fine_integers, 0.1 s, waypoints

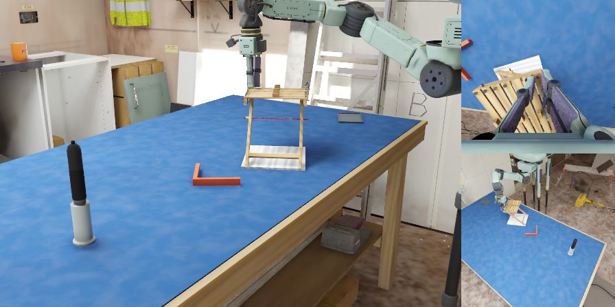R 783 175 225, -2 -1 -100, 19 -98 0, 12. Base. Camera -122 1554 529, 56 -77 -32, -81 -58 -1
78316,17451,22524,31212,3018,-389,1190,0,0,0

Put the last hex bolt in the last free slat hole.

78333,17576,22384,31211,3177,-395,1095,-39,37,1
